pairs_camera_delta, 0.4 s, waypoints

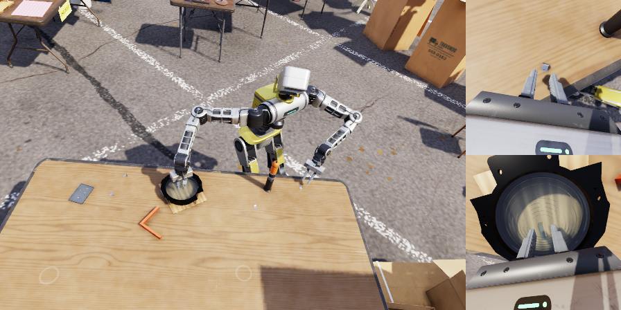R -280 165 1641, -12 67 73, -86 30 -42, 30. L 435 152 1788, -44 86 25, -80 -50 32, 26. Base. Camera 1396, 12 -67 -73

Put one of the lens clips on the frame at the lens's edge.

R: position x=+0 y=-2 z=-3 rotation rx=-0.2 ry=+0.2 rz=-0.1 grip=-1 | L: position x=+0 y=+0 z=+0 rotation rx=-0.1 ry=+0.1 rz=+0.0 | base forward=+0 left=+0 turn_left=+0.0
